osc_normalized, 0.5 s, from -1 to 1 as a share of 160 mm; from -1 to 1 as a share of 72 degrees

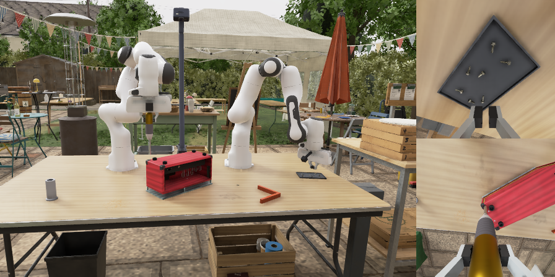R 440 -171 1106, -3 0 -100, -11 99 0, 34. L 269 745 811, -3 5 -100, -87 -49 0, 8. Camera 1767 -81 1281, -97 14 -19, 13 99 2

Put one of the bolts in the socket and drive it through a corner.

[0.000, 0.000, 0.000, 0.000, 0.000, 0.000, 0.41, -0.005, 0.054, -0.064, 0.001, 0.002, -0.096, 0.78]
